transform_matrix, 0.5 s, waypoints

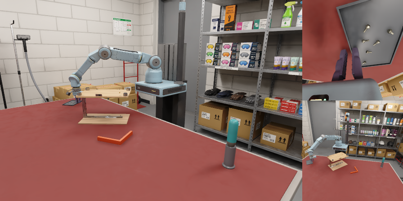R 597 -353 18, 0 0 -100, 61 -79 0, 12. Base. Camera 1219 1221 450, -66 -71 -26, -73 68 1
matrix: 0.794 0.608 0.000 0.597 0.608 -0.794 0.002 -0.353 0.001 -0.002 -1.000 0.018; gripper: 0.012
base: 0.000 0.000 0.000

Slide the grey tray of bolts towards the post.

matrix: 0.794 0.609 0.000 0.597 0.609 -0.794 0.001 -0.353 0.001 -0.001 -1.000 0.014
